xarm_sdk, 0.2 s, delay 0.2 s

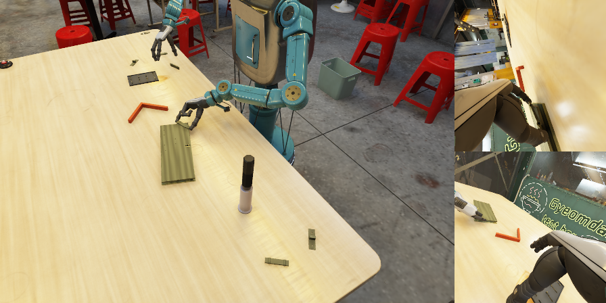R 468 -204 133, 7 34 -94, 92 33 19, 96, tips 15 -12 123, 21 106 124, 4 106 125. L 556 184 27, 75 33 -57, -40 92 0, 43, tips 15 -7 125, 15 -85 126, 6 -45 63. Base. Camera 883 1118 833, -35 -61 -71, -87 49 1
right.set_servo_cartesian([467.7, -203.6, 132.8, 168.4, -16.9, 113.3])
right.set_gripper_position(850)
right.move_thumb(15.1, -12.0, 123.1)
right.move_index(21.2, 105.7, 124.2)
right.move_middle(4.1, 106.2, 125.3)
left.set_servo_cartesian([555.5, 184.4, 26.8, 179.9, 55.3, -156.3])
left.set_gripper_position(383)
left.move_thumb(15.4, -6.9, 124.7)
left.move_index(15.4, -85.4, 125.7)
left.move_middle(6.4, -45.0, 62.7)
base.move(0.0, 0.0, 0.0)

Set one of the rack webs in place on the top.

right.move_thumb(15.0, -11.9, 123.1)
right.move_index(21.2, 105.6, 124.3)
right.move_middle(4.0, 106.1, 125.3)
left.set_servo_cartesian([556.3, 184.7, 43.5, 181.0, 52.6, -154.4])
left.set_gripper_position(247)
left.move_thumb(15.3, -15.4, 124.7)
left.move_index(15.1, -77.1, 125.6)
left.move_middle(6.4, -45.0, 62.6)
base.move(0.1, 0.1, 0.0)
